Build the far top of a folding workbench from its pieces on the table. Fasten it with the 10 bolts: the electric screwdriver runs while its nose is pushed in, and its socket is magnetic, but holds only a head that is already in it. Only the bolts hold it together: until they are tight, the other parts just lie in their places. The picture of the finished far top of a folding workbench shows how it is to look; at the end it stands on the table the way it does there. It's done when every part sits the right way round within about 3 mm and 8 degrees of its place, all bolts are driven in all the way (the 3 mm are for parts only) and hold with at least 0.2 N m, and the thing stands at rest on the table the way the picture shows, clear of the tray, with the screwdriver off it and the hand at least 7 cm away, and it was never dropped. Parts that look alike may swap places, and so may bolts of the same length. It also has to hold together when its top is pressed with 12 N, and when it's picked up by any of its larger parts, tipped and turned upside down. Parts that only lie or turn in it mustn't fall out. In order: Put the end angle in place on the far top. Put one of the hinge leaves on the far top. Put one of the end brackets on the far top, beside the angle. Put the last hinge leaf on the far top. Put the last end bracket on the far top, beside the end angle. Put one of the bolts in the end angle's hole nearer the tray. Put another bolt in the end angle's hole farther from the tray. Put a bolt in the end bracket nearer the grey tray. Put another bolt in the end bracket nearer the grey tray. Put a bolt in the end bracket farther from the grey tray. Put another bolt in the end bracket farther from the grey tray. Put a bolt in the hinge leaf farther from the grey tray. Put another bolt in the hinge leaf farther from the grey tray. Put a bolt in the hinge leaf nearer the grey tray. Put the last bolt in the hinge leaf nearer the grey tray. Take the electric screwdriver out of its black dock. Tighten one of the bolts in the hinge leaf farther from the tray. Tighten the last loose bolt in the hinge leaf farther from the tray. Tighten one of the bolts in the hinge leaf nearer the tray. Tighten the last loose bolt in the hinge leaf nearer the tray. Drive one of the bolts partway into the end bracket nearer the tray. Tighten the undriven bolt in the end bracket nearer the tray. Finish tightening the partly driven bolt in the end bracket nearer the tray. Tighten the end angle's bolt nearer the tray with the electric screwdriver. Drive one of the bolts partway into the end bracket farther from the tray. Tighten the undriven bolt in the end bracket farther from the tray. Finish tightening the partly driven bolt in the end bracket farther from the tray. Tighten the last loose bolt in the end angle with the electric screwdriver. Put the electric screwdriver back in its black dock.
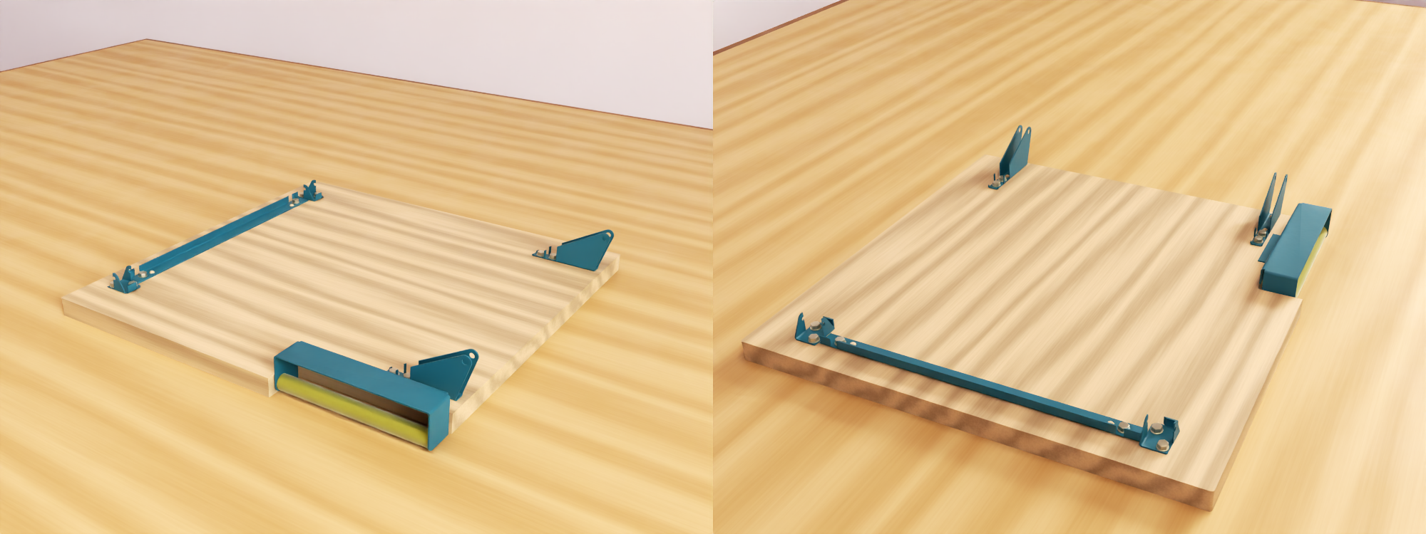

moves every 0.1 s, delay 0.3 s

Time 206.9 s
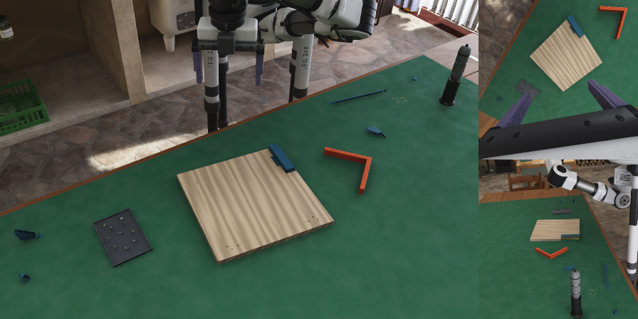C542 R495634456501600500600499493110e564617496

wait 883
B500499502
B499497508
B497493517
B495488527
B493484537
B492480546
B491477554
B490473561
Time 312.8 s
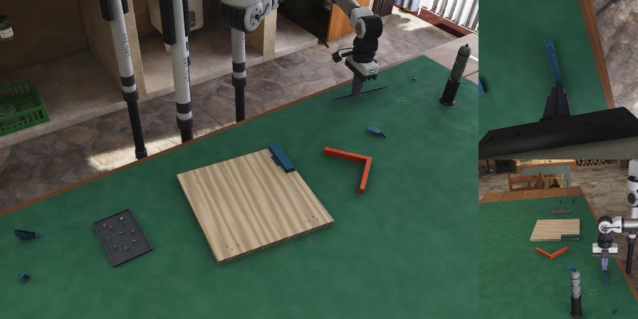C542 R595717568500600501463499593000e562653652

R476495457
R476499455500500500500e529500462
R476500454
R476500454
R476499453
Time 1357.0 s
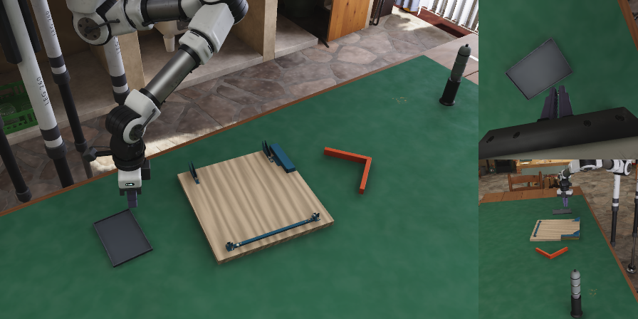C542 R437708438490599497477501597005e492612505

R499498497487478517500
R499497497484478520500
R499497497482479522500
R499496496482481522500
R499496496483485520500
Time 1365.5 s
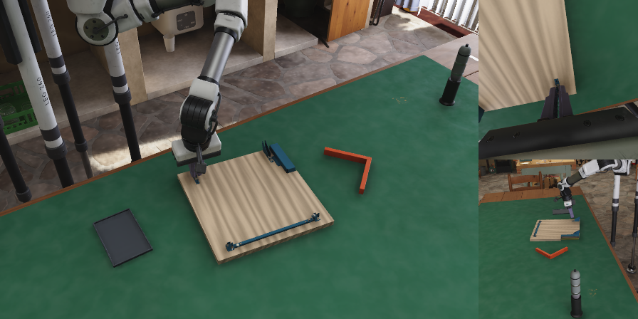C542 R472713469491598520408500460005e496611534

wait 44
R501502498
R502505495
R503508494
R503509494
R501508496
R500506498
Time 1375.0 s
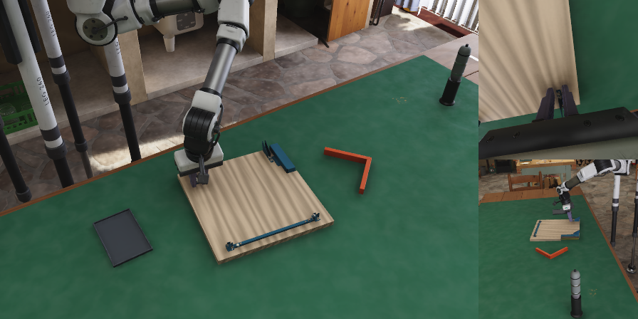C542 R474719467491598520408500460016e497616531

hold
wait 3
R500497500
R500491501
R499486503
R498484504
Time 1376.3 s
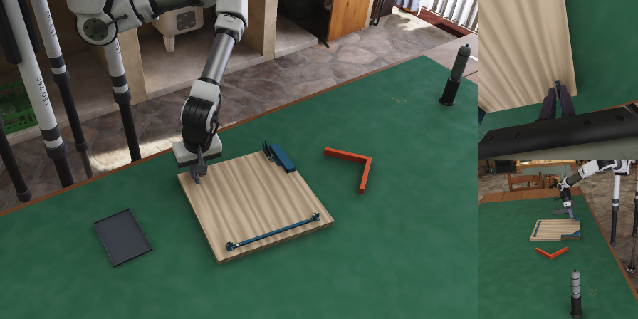C542 R473713468491598520408500460010e496611533

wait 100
R500498500
R500495500
R500493500
R500493500
R500494500
R500494500
R500495500
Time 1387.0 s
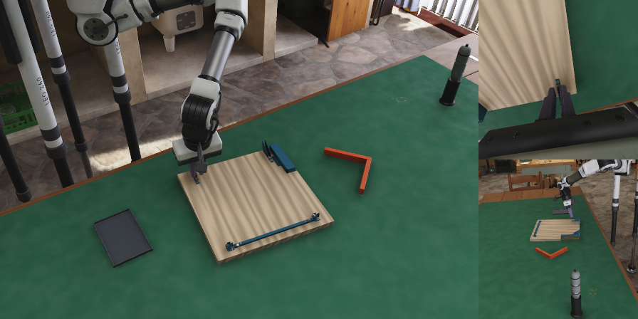C542 R473711468491598520408500460010e496610534

hold
hold
hold
hold
B501501500
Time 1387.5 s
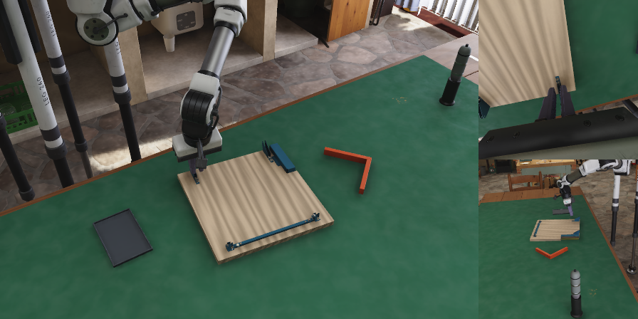C542 R473708468491598520408500460010e496609535

B503504500
B507509500
B511514500
B515519500
B518524500
B521528500
B524531499
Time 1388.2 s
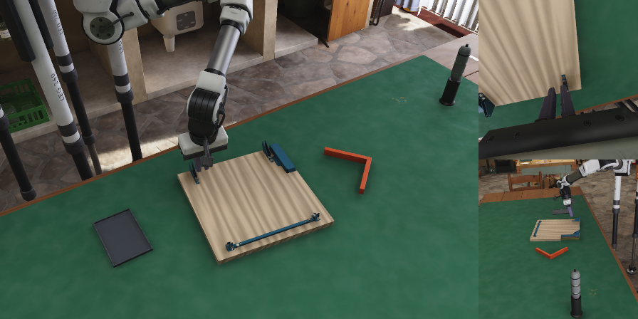C542 R478708470491598520408500460010e499609536

B526535499
B529538500
B531541500
B533543500
B534545499
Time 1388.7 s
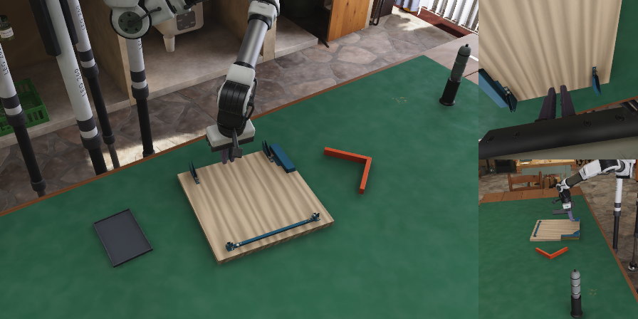C542 R495708478491598520408500461010e515609544

B535545500
B535546500
B535546500
B535546499
R500500500 B535545499
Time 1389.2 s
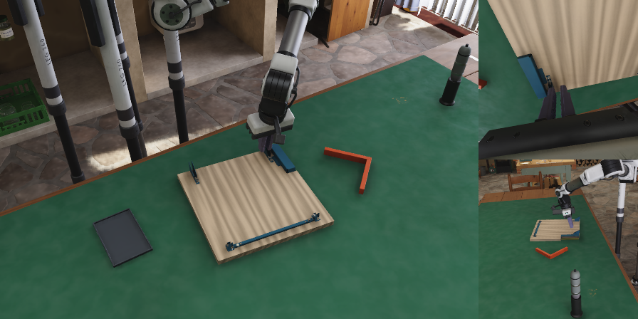C542 R520708491491598520408500461010e540609556

B534544500
B532541500
B529539500
B527536499
B524532499
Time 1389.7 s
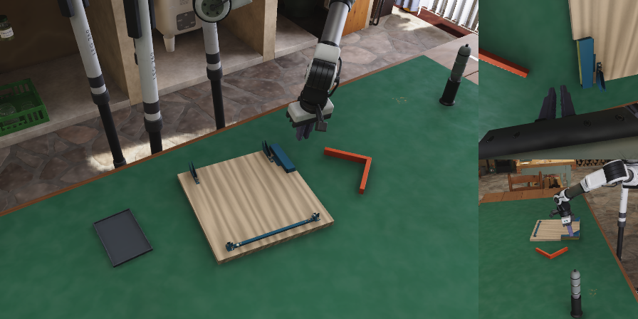C542 R546708503491598520408500461010e567609568

B522528500
B519524500
B515520500
B511515500
B508511500
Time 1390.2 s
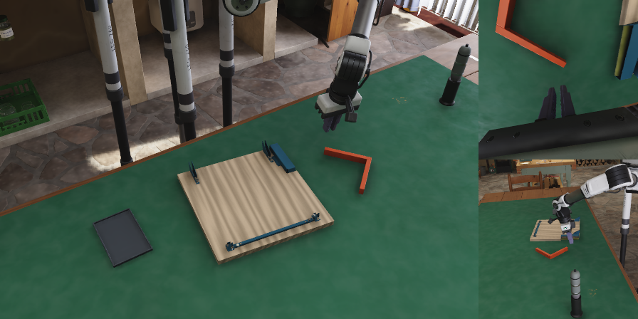C542 R565708512491598520408500461010e587609577

hold
hold
hold
hold
hold
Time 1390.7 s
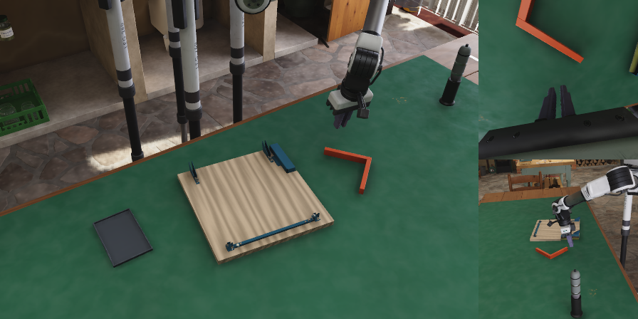C542 R572708515491598520408500461010e595609581

hold
hold
hold
hold
hold
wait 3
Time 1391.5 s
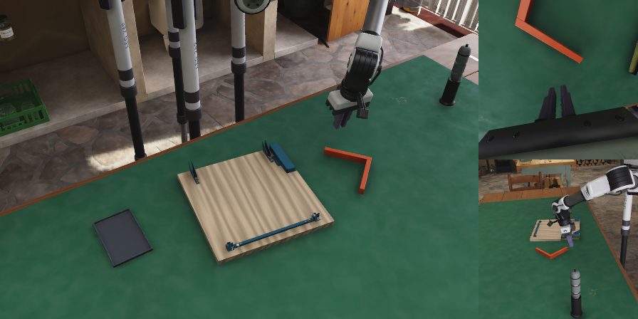C542 R572708515491598520408500461010e595609581

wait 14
R501498501500500500540
R503493502500500500540e500502507
R507486504500500500540e501505515
R512478506500500500540e500504521
R517469509500500500540e500505526
R521462511500500500531e497499528
R523458513e495497527
R524456513e495499525
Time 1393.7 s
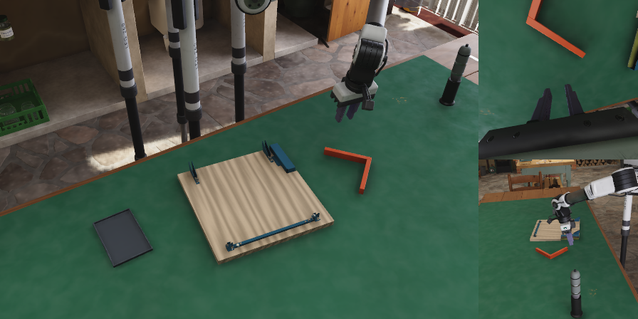C542 R575701517491598520408500461034e595610586

R524455513
R525456513
R526459514501497499500
R529466516500493499500
R533475518500488497500
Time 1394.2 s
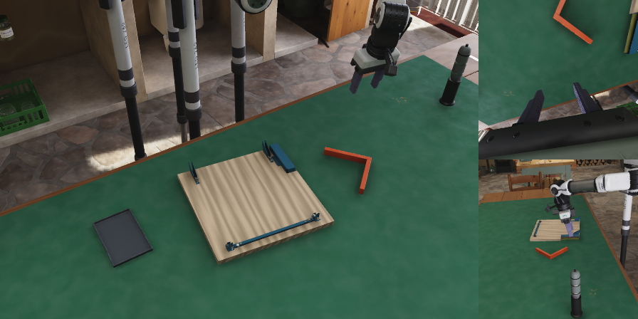C542 R587680523491598519408499461058e593609600

R538484520500483496500e492496516
R541491521499479495500e498510517
R544497523499475494500e499515518
R546500524499473494500
R546501524499472494500
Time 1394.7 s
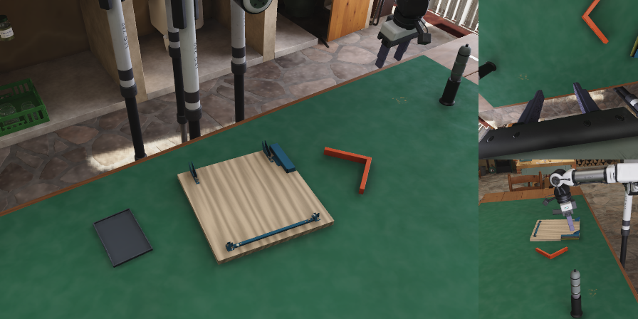C542 R604666532492598517417503444058e588602608

R547500523498472494500
R546501523498473495500
R546501523498473496500
R546501524498472496500
R547500524498472495500
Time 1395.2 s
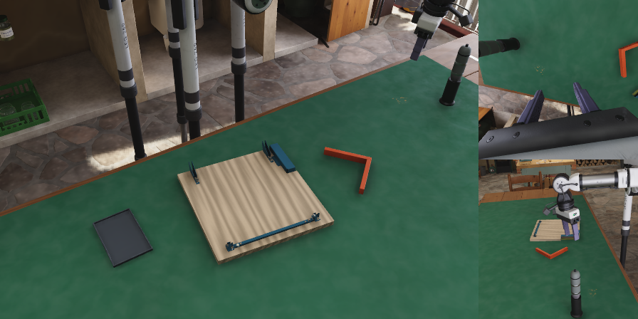C542 R627665543495599511453507412058e586606615

R547500524498473496500
R546501523497473496500
R546502523497473497500
R543502522497475497500
R536502519498479498500
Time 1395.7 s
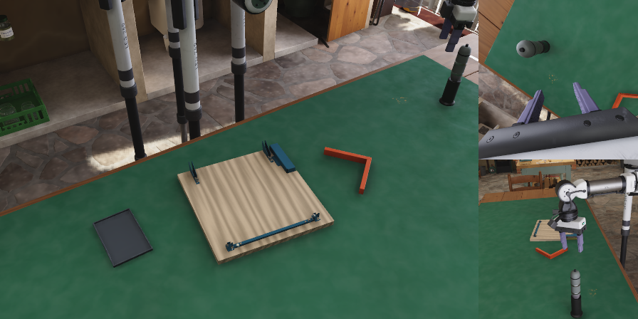C542 R651666555497600505500505400058e587608615

R527503514499484498500
R518503508499490498500
R510502504499495499500
R504501502
hold
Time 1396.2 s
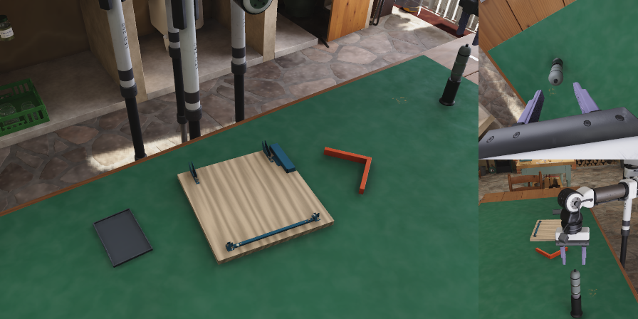C542 R669667565499600500537501407058e591613610

hold
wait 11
R500502500
R499508500
R499515501
R499523502
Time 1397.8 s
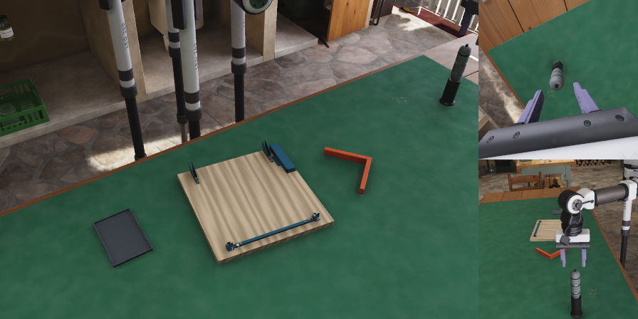C542 R671667565500600500540500408058e592614608

R500528502
R500529501
R500528500
R500526500
R500525500
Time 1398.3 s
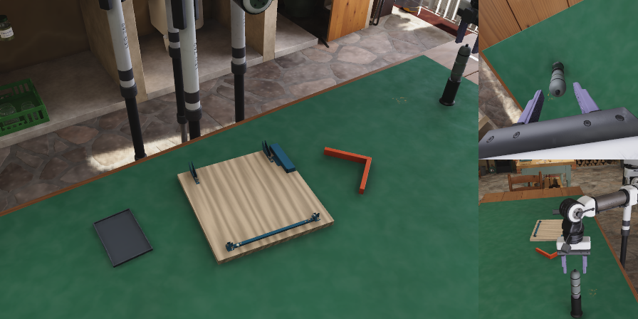C542 R670676566500600500540500408058e592617610

R500520500
R500515500
R500507500
R500502500
hold
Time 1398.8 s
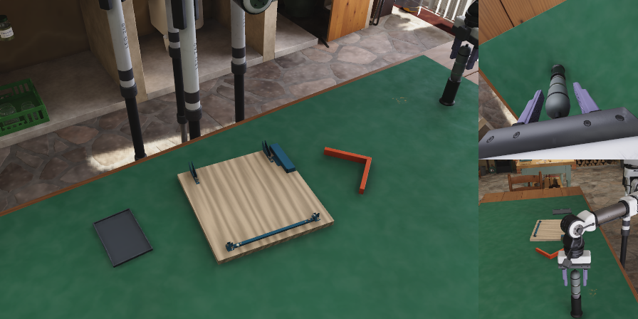C542 R670689566499600500540500408058e593623612

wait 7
R500500500500500500460
R500500500500500500460
R500500500500500500460
hold
R500500500500500500460
R500500500500500500460
hold
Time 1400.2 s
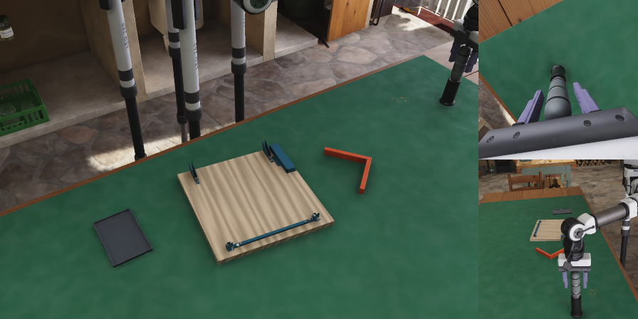C542 R670691566500600500540500408054e593624612

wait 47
R500499500
R500495500
R500489500
R500478501
R499469501
R499462500
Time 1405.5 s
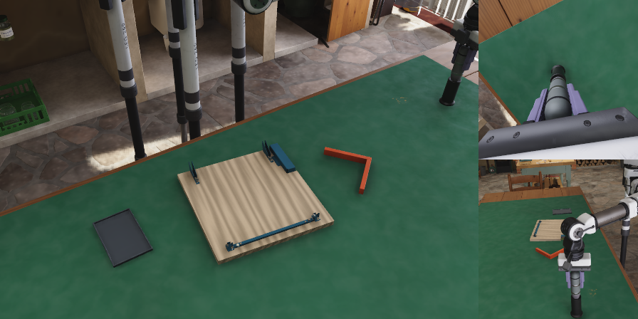C542 R670690566499600500540500408035e593624612

R499460499
R497461498500501500500
R492465496500502500500
R484472492500505500500
R476481487500508500500
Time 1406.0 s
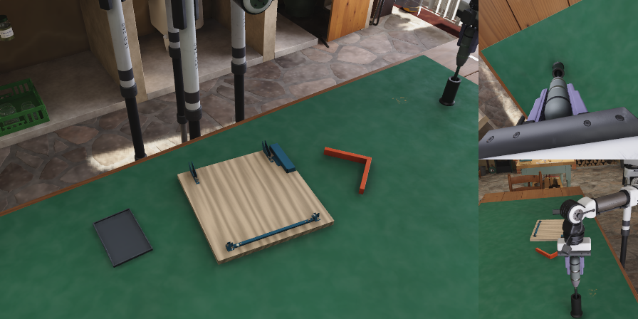C542 R670673566500600500540500408035e592617611

R466491482500511500500
R459498478500513500500
R454501476500514500500
R453502475500514501500
R452503475500514501500
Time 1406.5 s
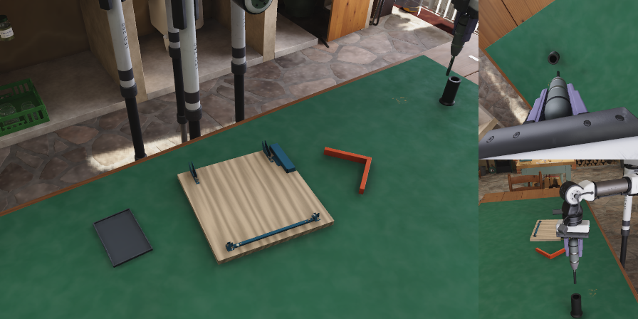C542 R658664560500600500527500404035e588609615

R453503475500515501500e496502510
R453503476500515500500e500512510
R453503476500515500500
R453503476500514501500
R453502476500514501500
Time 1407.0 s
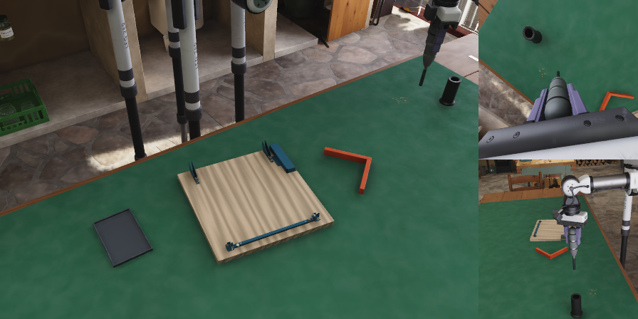C542 R634665548500600500502500400035e583606622

R453502475499515500500
R453502475499515500500
R453502475500514501500
R453502475500514501500e508501485
R453502475500515500500
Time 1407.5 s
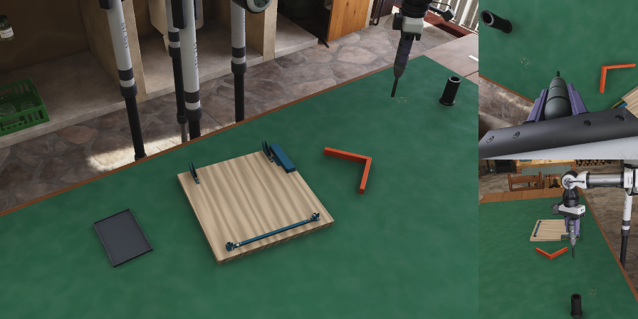C542 R611667536501600500476500403035e584608622

R453503475500515500500
R452502475500514500500
R452502475500514501500
R453502475500515501500
R454502475500515500500
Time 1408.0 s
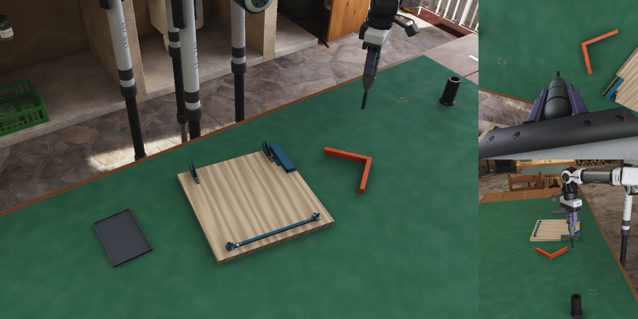C542 R587669523501600500452500412035e587607615

R453502476500515500500
R453503476500514500500e512513458
R453503476500514501500e513520454
R454503476500514501500
R454502476500515500500
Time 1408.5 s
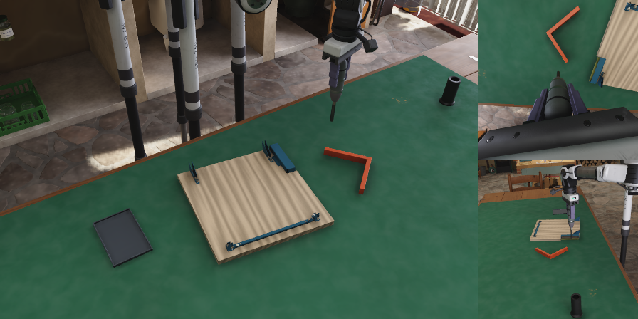C542 R562670511501600501431501427035e592605598

R454503476499515500500
R454504476499514500500
R457505477500513501500
R463505481500510500500
R472506485500508500500
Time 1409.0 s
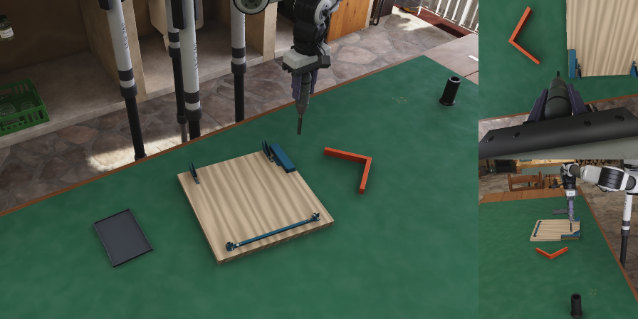C542 R539673499500600500415500447035e594609572

R482505490
R490504494500502501500
R495502498
R498500500
hold
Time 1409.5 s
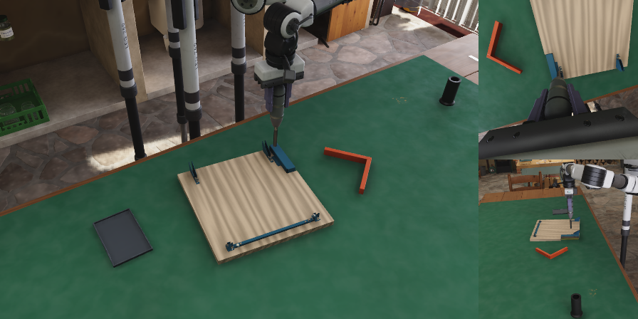C542 R524676491500600500409501460035e590608552

hold
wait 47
R500501500
R499504501
R499507502e502507498
R498510502500501500500
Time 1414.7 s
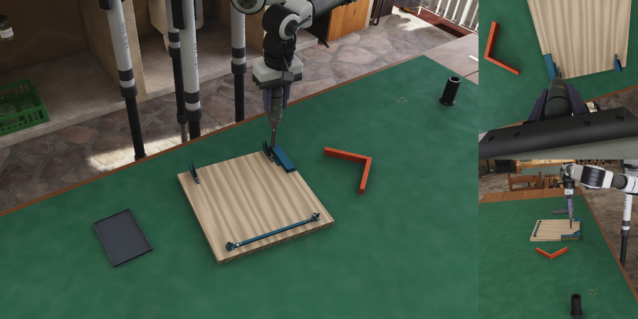C542 R523676490500600500408500460035e589609551

R498511502
R498509502
R499505501
R499502500
hold
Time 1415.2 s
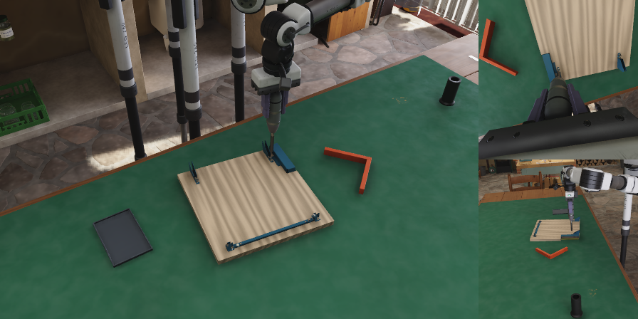C542 R522681491500600500408500461035e590612550

R500499500
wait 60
R498500498502500498500
R495502494504500495500
R491504488508500492500
R488506483511500489500
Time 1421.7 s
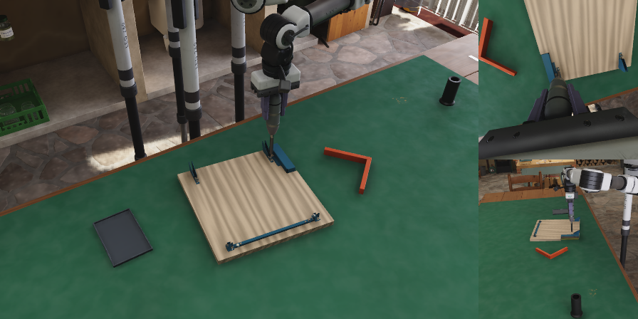C542 R522682491500600500408500461035e590612550

R486505481513500488500
R485505482513500488500
R488505485510500489500
R491506489507500491500
R495505495504500495500
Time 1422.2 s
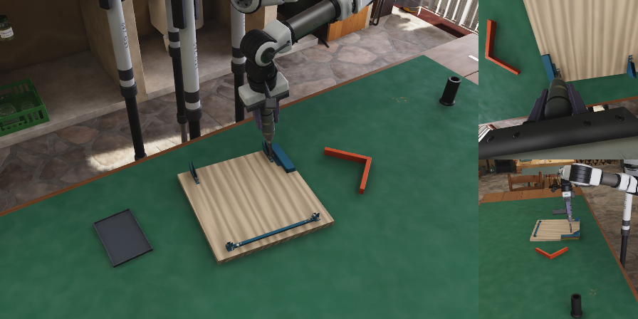C542 R518685485514598515409519462035e579609531

R498504499
R501502500
hold
hold
R499499500501500500500
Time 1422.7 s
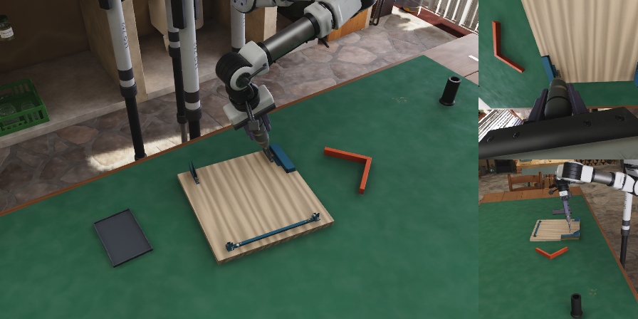C542 R514688481526593527413535465035e568610518

hold
hold
hold
hold
hold
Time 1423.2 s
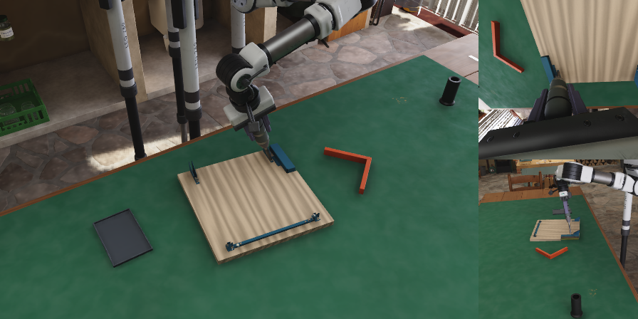C542 R514688480526593527413535466035e568611518

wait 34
R501500501
R501502501
hold
hold
hold
hold
hold
hold
hold
hold
hold
hold
hold
R500499501
R500500501
R501501501
hold
R501501500
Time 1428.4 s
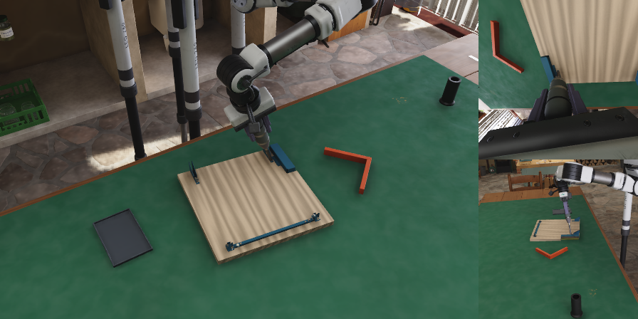C542 R514689481526593527413535466035e568611518

hold
hold
hold
hold
hold
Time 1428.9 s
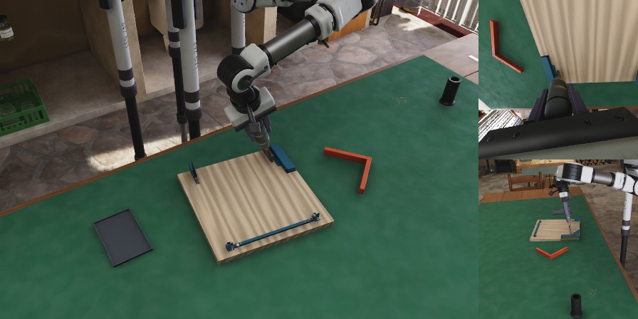C542 R514689481526593527413534465035e568611518

hold
hold
hold
hold
hold
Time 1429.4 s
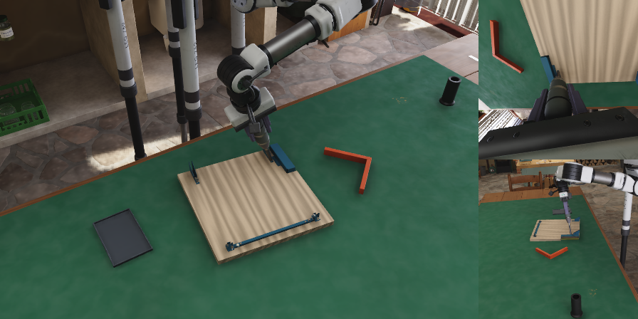C542 R514689481526593527413534465035e568611518

R502500502498500501500
R505499505496500504500
R509497509493500507500
R511495511490500509500
R512495513488500510500
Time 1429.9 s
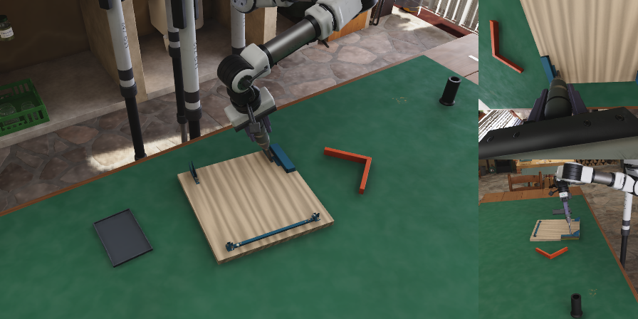C542 R514689481525593526412534465035e569611518

R513496513488500511500
R512497513489500510500
R511497511491500508500
R508498508494500506500
R504499504497500503500
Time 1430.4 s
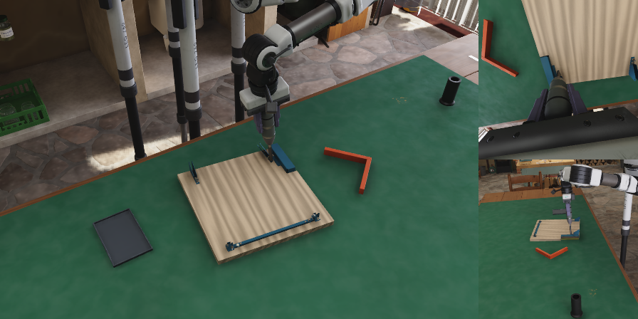C542 R520688487509599510409512461035e583611536

R501499501
hold
hold
hold
hold
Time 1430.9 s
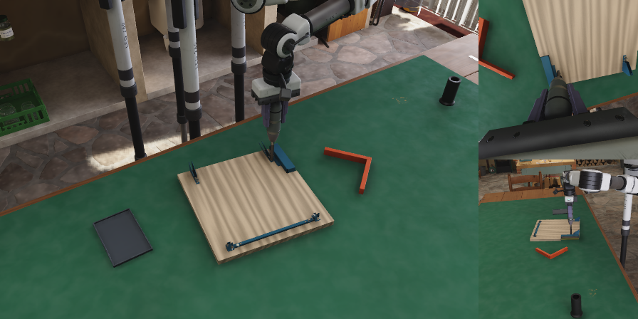C542 R523687490500600500408500461035e590613549

hold
hold
hold
hold
hold
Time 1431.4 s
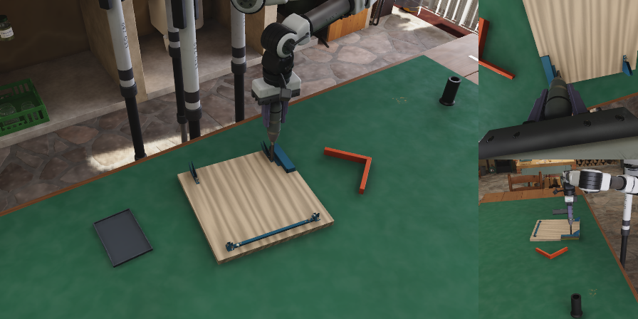C542 R523687490500600500408500460035e590613549

R500500500
hold
hold
R500500500
hold
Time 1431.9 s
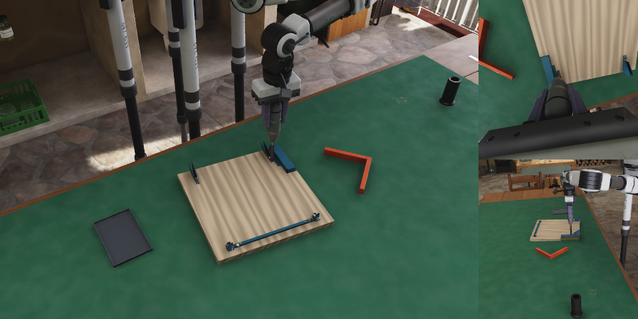C542 R523687490500600500408500460035e590613549

hold
hold
hold
hold
hold
